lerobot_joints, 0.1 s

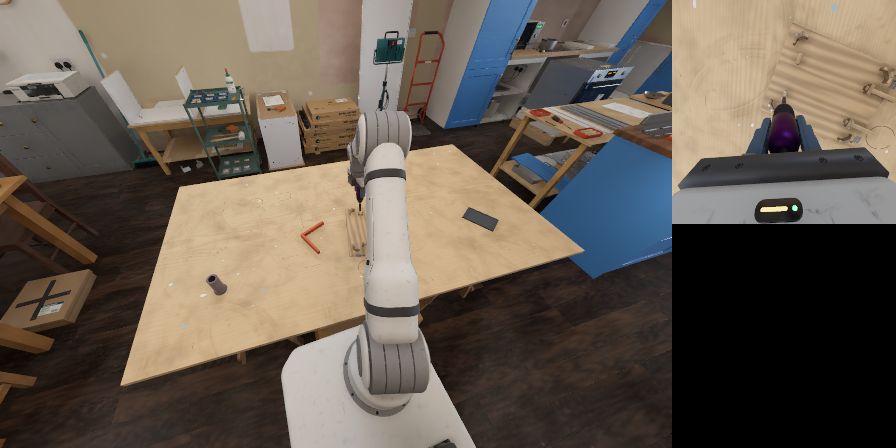R joints 17 47 83 -10 41 -110, 691 -218 187, 14 -16 -98, -98 -20 -10, 35. Torso joints 554. Base. Head -19 48. Camera -1 125 824, 63 -21 -74, -32 -95 0
{"j1.pos": 16.7, "j2.pos": 46.8, "j3.pos": 82.6, "j4.pos": -10.4, "j5.pos": 41.0, "j6.pos": -110.4, "grip.pos": 32, "t1.pos": 554.1, "forward.pos": 0.0, "left.pos": 0.0, "turn_left.pos": 0.0, "pan.pos": -18.5, "tilt.pos": 47.9}

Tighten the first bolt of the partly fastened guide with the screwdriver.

{"j1.pos": 18.1, "j2.pos": 51.3, "j3.pos": 71.6, "j4.pos": -3.2, "j5.pos": 53.5, "j6.pos": -117.2, "grip.pos": 0, "t1.pos": 554.2, "forward.pos": 0.0, "left.pos": 0.0, "turn_left.pos": 0.0, "pan.pos": -18.4, "tilt.pos": 47.9}
